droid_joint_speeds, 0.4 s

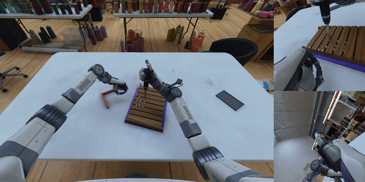R joints 21 10 -18 83 126 -46 -9, 575 -1 257, -19 94 27, 96 13 23, 0, tips 66 96 78, 21 38 79, 5 37 76, -11 35 72, -29 45 71. L joints 50 22 -46 59 84 -73 -38, 606 96 55, -31 -17 -94, -49 87 0, 0, tips 18 -41 106, 20 -52 107, 7 -45 62, -10 -43 56, -22 -42 51. Torso joints 700. Base. Head 0 49. Camera 128 0 648, 65 0 -76, 0 -100 0

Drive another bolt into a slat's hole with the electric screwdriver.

[-0.02, -0.09, -0.14, 0.09, -0.07, 0.18, -0.01, 1.00, 0.000, 0.000, 0.000, 0.000, 0.000, 0.000, 0.000, 0.000, 0.000, 0.000, 0.000, 0.000, 0.000, 0.000, 0.000, 0.00, 0.00, 0.00, 0.00, 0.00, 0.00, 0.00, 1.00, 0.000, 0.000, 0.000, 0.000, 0.000, 0.000, 0.000, 0.000, 0.000, 0.000, 0.000, 0.000, 0.000, 0.000, 0.000, 0.001, 0.000, 0.000, 0.000, 0.00, 0.00]
